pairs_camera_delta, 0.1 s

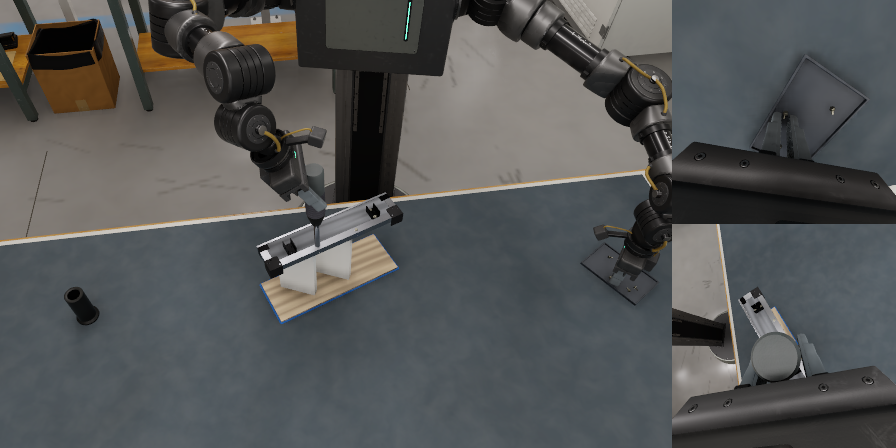R -34 -53 1004, 51 48 72, 15 77 -62, 37. L 649 124 1287, 0 62 78, 55 -65 52, 9. Base. Camera 1099, 1 -62 -78

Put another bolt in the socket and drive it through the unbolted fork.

R: position x=+0 y=+3 z=+2 rotation rx=+0.2 ry=-0.2 rz=+0.2 grip=-10 | L: position x=+0 y=+3 z=+5 rotation rx=+0.3 ry=+0.0 rz=+0.0 grip=+1 | base forward=+0 left=+0 turn_left=+0.0
